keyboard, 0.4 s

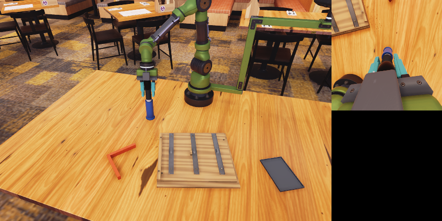R -99 570 890, -1 97 -24, -100 0 6, 39. Camera 720, -1 60 80, 100 2 0

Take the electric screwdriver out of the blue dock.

> r24 x10
